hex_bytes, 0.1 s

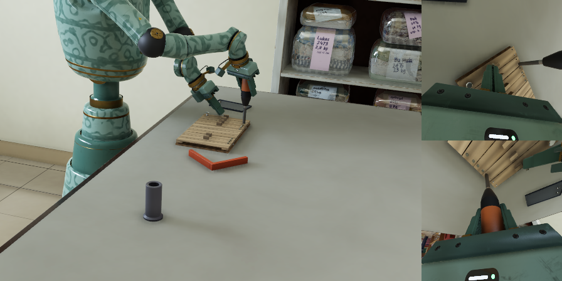R 164 502 1902, 33 89 32, -70 1 71, 37. L 70 600 1959, 65 76 0, 44 -37 -82, 2. Base. Camera 643, 2 34 94, 100 -6 0

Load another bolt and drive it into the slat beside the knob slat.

800800800800800800FF87EE7EE821800800800F8A800800800
